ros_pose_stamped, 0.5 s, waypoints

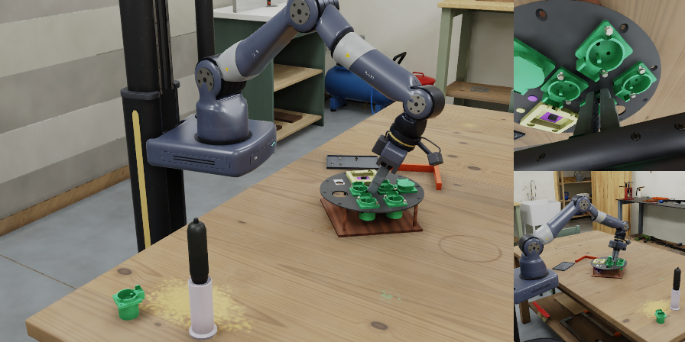R 536 -199 87, -42 -2 -91, 3 -100 1, 6. Base. Camera 808 -1482 652, -37 85 -38, 92 39 -2
pose: {position: {x: 0.5364, y: -0.1993, z: 0.0874}, orientation: {x: 0.977, y: 0.016, z: -0.214, w: 0.007}}
gripper: {position: 0.0062}
base: {forward: 0.0000, left: 0.0000, turn_left: 0.000}

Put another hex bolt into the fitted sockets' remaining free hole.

pose: {position: {x: 0.5366, y: -0.1984, z: 0.0826}, orientation: {x: 0.977, y: 0.016, z: -0.214, w: 0.006}}
gripper: {position: 0.0043}
base: {forward: 0.0000, left: 0.0001, turn_left: 0.000}
